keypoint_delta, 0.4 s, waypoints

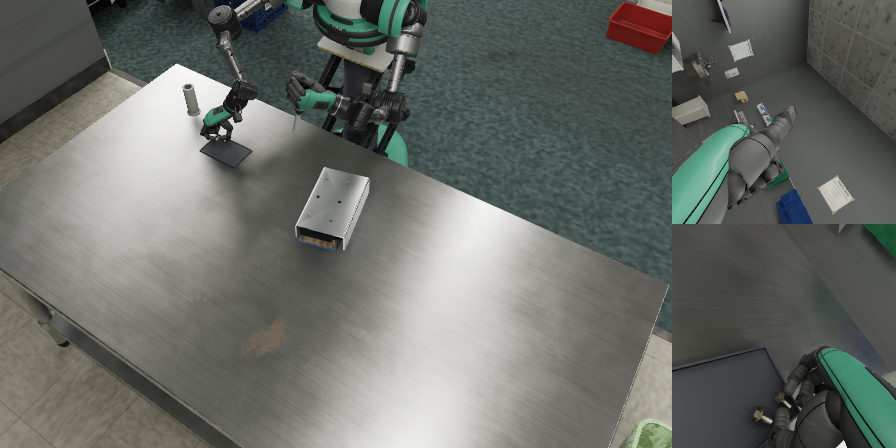R -403 1349 1471, -4 100 -1, -100 -4 -4, 5, tips 17 32 106, 18 62 107, 6 43 74, -10 40 66, -22 39 59. L -120 935 1291, -60 -43 68, 69 15 71, 0, tips 67 -94 80, 22 -41 74, 5 -40 74, -11 -37 71, -27 -39 71. Base. Camera 1349, 0 77 63, 100 1 0

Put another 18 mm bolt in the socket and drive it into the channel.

R500499501495501499505501500t501506498i501496499m500500497r500500497l501500497 L500500500499500500499500500t496499500i500499497m500499496r500499495l500500498
